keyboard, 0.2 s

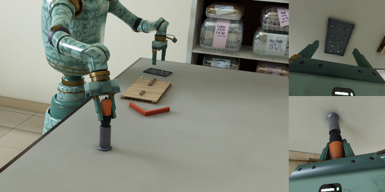R -97 516 1187, 23 89 -40, 87 0 50, 37. L 118 569 2171, 0 100 0, -47 0 -88, 110. Base. Camera 643, 2 34 94, 100 -6 0

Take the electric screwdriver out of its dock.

R> x37
